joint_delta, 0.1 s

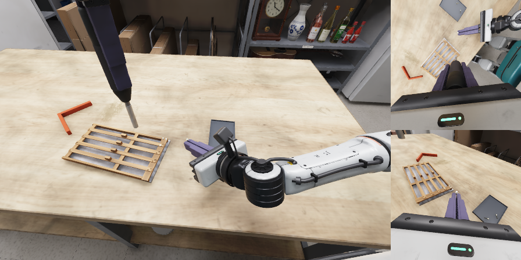R joints 67 45 -100 136 0 -68 -95, 456 -48 91, 77 39 -51, 44 -90 -3, 3. L joints 123 20 -92 82 120 -103 3, 439 76 340, 0 0 -100, -88 -47 0, 36. Torso joints 292. Base. Camera 148 -13 500, 66 -11 -74, -16 -99 0

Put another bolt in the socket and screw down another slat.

R512483501470509524482503 L501499501499501498499490 B500500500
